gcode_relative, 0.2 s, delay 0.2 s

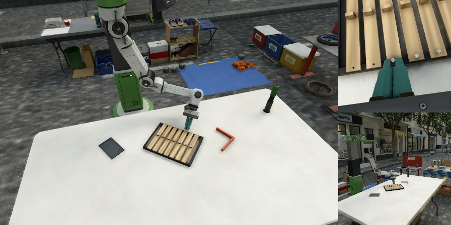R 583 320 42, 49 -42 -76, -65 -76 0, 6. Base. Camera 1449 8 1032, -71 16 -68, 24 97 -3

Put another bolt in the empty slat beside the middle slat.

G91 G1 X0.2 Y-0.7 Z-1.1 A0.0 B0.0 C0.0 S0.2
